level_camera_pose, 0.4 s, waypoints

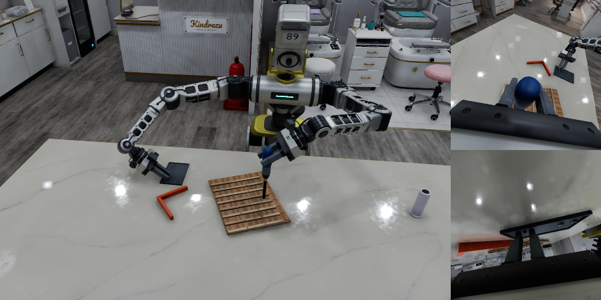R -250 922 1154, 76 64 -12, 16 0 99, 14. L 129 675 935, -84 52 -13, -15 -1 99, 34. Base. Camera 940, 0 57 82, 100 0 0
R437731539576564488516500599014 L532669484416552487485499599034 B500500500

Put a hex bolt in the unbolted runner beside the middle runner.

R437730539575565488516500599000 L532669484416552487485499599000
